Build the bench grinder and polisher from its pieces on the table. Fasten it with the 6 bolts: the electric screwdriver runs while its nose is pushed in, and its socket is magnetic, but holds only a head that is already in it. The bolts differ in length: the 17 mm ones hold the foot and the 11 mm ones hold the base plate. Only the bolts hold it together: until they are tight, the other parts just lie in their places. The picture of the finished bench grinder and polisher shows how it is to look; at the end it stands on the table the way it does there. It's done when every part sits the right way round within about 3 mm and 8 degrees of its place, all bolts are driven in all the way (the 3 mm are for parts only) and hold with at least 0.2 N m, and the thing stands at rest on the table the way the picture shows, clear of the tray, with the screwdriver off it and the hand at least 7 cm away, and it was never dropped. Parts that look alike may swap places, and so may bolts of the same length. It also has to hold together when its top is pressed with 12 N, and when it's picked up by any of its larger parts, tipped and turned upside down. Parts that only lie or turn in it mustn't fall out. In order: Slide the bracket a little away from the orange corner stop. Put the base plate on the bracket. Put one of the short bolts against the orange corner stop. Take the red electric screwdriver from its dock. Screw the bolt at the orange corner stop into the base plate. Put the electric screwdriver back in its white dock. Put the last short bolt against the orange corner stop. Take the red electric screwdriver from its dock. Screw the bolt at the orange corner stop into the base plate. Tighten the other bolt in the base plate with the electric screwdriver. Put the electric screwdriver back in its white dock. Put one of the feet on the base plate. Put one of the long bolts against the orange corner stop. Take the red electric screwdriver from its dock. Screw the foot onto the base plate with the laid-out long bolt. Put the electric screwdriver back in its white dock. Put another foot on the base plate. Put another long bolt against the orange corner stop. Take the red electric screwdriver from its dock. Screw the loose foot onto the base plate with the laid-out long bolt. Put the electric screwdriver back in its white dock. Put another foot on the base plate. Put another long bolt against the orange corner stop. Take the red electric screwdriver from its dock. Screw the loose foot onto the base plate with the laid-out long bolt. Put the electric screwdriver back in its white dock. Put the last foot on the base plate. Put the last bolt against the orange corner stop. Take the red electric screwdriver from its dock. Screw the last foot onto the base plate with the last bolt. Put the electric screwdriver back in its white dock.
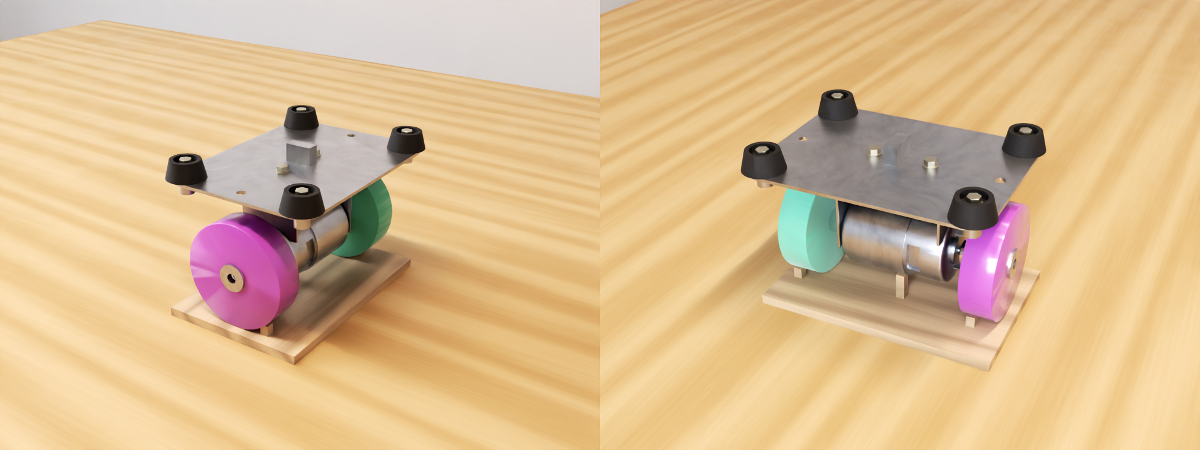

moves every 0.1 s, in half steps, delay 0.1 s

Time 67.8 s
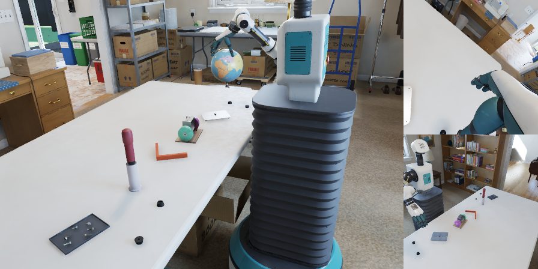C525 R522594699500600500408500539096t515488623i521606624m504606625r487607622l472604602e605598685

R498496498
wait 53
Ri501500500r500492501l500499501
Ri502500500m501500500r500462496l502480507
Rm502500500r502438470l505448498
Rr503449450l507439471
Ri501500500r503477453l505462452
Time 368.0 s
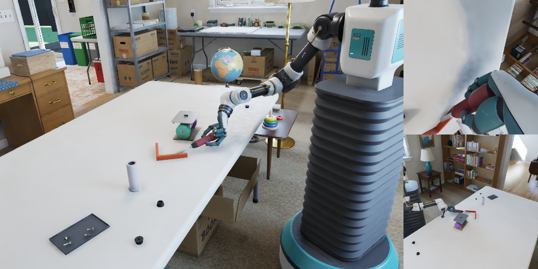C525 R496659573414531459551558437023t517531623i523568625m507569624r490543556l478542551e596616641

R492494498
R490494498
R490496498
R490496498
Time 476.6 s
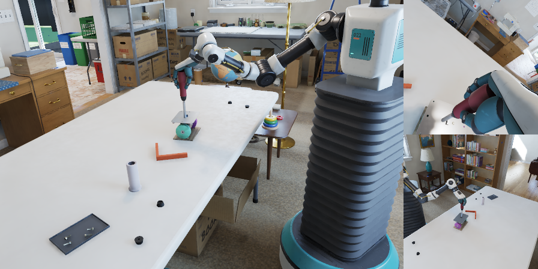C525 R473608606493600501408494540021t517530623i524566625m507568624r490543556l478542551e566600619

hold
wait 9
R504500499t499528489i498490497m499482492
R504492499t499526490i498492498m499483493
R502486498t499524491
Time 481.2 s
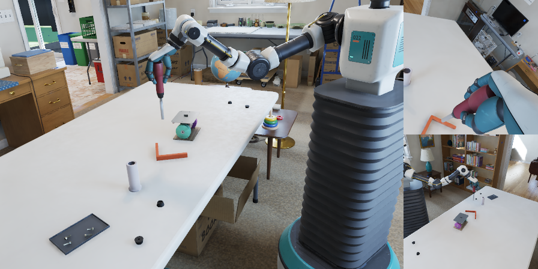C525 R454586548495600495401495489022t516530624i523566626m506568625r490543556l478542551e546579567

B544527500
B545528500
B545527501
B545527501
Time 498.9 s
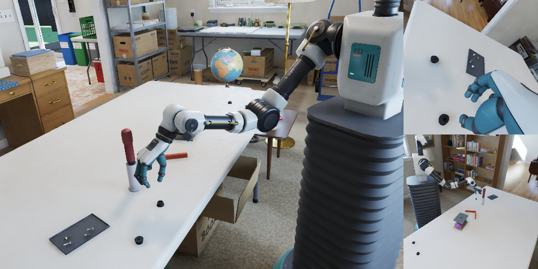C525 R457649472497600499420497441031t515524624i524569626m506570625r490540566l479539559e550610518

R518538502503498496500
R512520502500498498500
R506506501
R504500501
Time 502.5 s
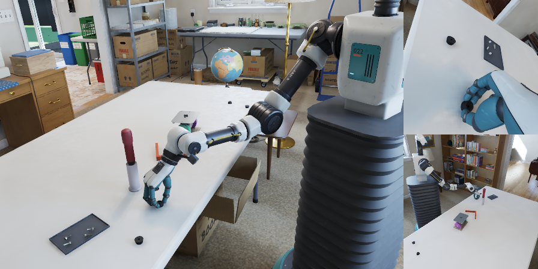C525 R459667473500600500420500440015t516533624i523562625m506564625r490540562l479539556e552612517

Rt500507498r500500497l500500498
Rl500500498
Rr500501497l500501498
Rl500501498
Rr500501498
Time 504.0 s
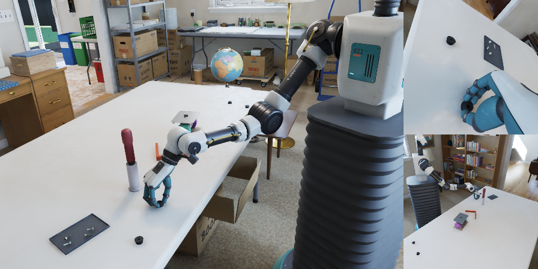C525 R459667473500600500420500440015t515533624i523562625m506564625r490543556l478541551e552612517

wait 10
R502494500
R502490500
R502486500m500496499
R502480498
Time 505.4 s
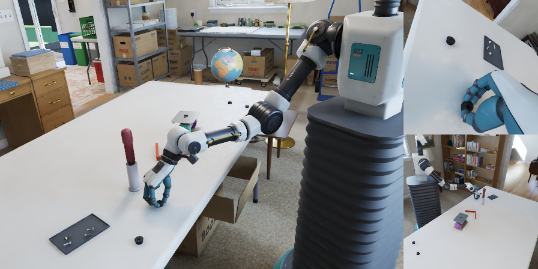C525 R459666473500600500420500440015t515533624i523561625m506564625r490543556l478541551e552612517

R502474498
R502470500500502498500
R501468506498508498500
R499464514497516495500
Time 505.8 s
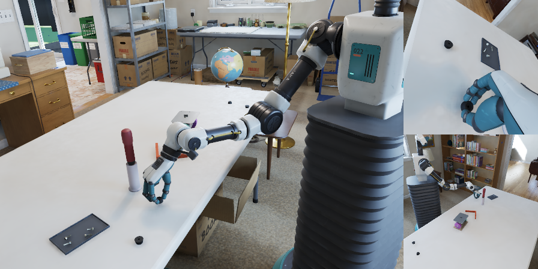C525 R459661473500600500419500441015t515533624i523561625m506564625r490543556l478541551e552612518

R499464526498526491500
R497462536496536489500
R495466546494542489500
R495470554494548489500
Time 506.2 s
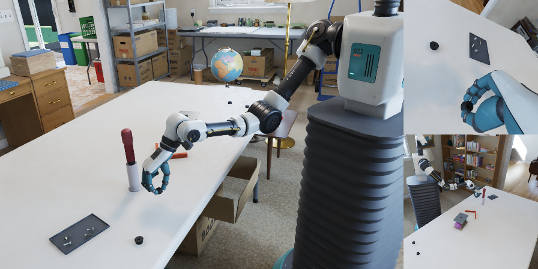C525 R458654479506600496409504460015t515533624i523561625m506564625r490543556l478541551e551612521

R494472562494550491500
R492476568496550491500
R493478574498550491500
R494482578498550491500
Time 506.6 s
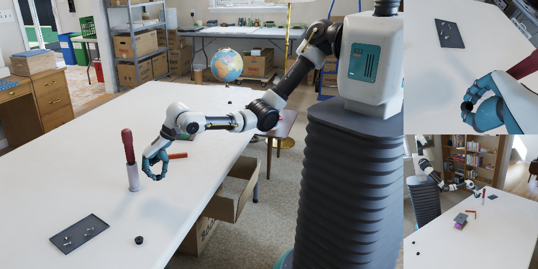C525 R457649492510599489401510494014t515533624i523561625m506563625r490543556l478541551e550613528

R493486584498550491500
R492488590499550494500
R495490597501550494500
R497492597503550495500
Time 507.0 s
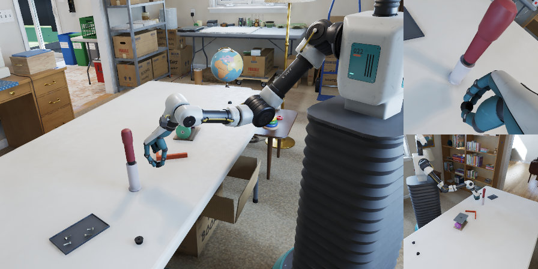C525 R455647510510598483406515530014t515533624i523561625m506563625r490543556l478541551e548612538

R498492602505548497500
R499494604507544497500
R501492604507542497500
R501490604507542497500
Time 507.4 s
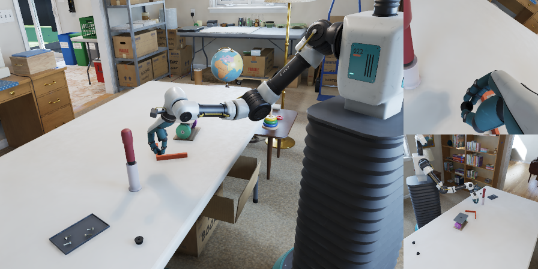C525 R454647532507598483422516561014t515533624i523561625m506563625r490543556l478541551e547609549

R505490605509540498500
R506488603508538500500
R508486602508536500500
R510484602508534500500
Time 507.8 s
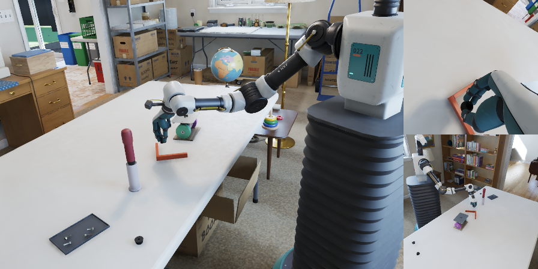C525 R454645555504599486443513581014t515533624i523561625m506563625r490543556l478541551e546605560

R510480600510534500500
R512478600511532498500
R515476597511530498500
R517474597510530500500
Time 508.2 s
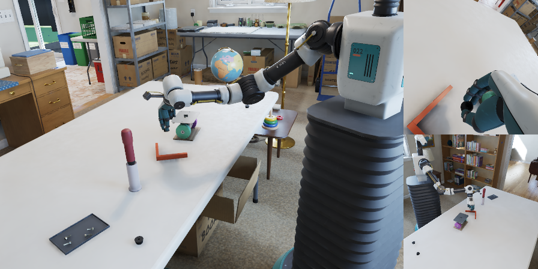C525 R456642576502600492465508593014t515533624i523561625m506563625r490543556l478541551e545599569

R519474588510528500500
R517474577508524502500
R515480558506518501500
R512488539506512499500m500496498
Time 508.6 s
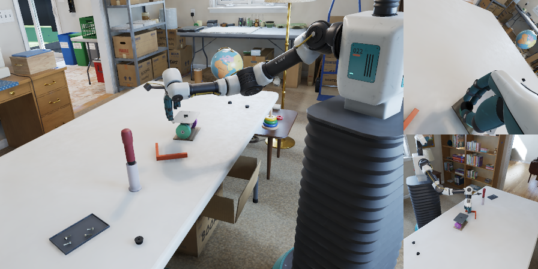C525 R458637594500600498483502599014t515533624i523561625m506563625r490543556l478541551e545594576

R508498520504508499500
R505508507
R504516501
R502518498
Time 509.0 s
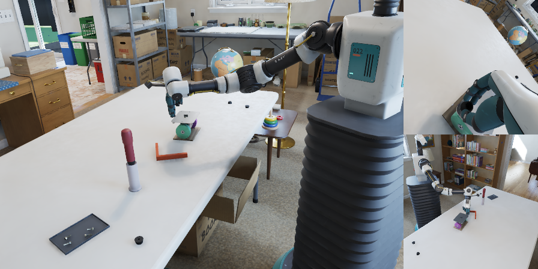C525 R460639598501600500488500599014t515533624i523561625m506563625r490543556l478541551e545594575

R503514496
R503510496
hold
hold
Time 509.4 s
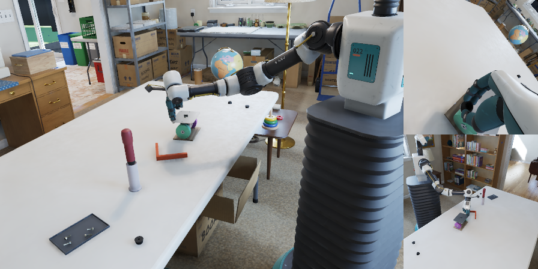C525 R459642598501600500488500599014t515533624i523561625m506563625r490543556l478541551e545595574

hold
R504496501
hold
Rt500506499
hold
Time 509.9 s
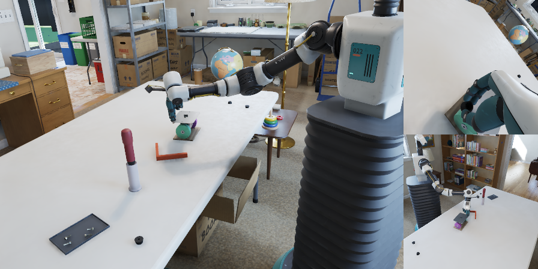C525 R459642598501600500488500599014t515533624i523561625m506563625r490543556l478541551e545595574

Rm500496499
hold
hold
hold
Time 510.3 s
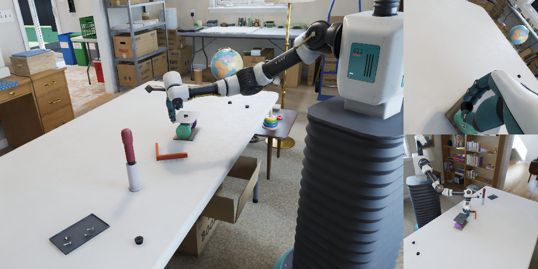C525 R459642598501600500488500599014t515533624i523561625m506563625r490543556l478541551e545595574

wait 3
Ri500497499
hold
hold
Rt500508498m500495498
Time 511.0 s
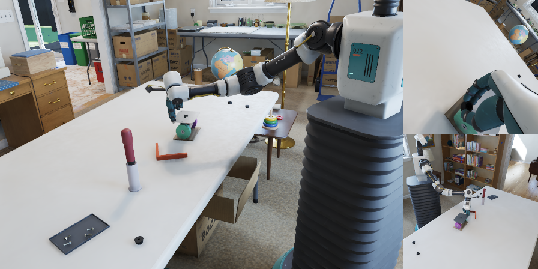C525 R459642598501600500488500599014t515533624i524560625m506563625r490543556l478541551e545595574

hold
hold
R504498501
R504502501
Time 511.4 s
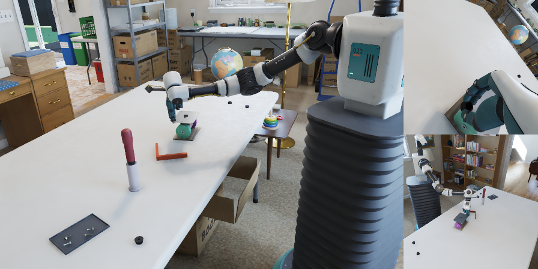C525 R459642598501600500488500599014t515533624i524560625m506563625r490543556l478541551e545595574

R504502501
R504500499
R504500499
R504502499
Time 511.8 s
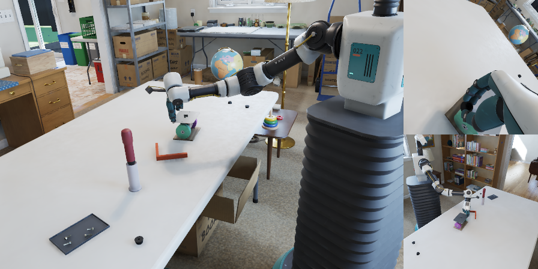C525 R460643599501600500488500599014t515533624i524560625m506563625r490543556l478541551e545596574

R504496499
Rt501507498
Rt501508498
hold
